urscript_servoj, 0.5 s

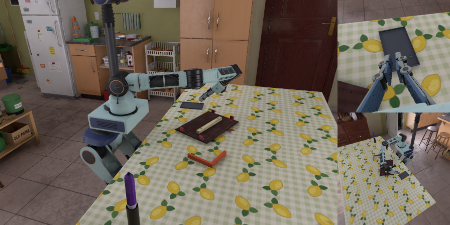R joints -10 84 76 59 145 -91 59, 350 442 78, -68 15 -71, -1 98 21, 10. Torso joints 282. Base. Camera 677 -1083 726, -31 85 -43, 94 33 -3
servoj([-0.1704, 1.4709, 1.3260, 1.0372, 2.5384, -1.5801, 1.0256])
rq_move(237)
set_torso([0.282])
set_base([0.000, 0.000, 0.0000])

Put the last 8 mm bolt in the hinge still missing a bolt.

servoj([-0.2822, 1.6708, 1.4662, 0.7742, 2.5885, -1.6432, 1.3547])
set_torso([0.274])
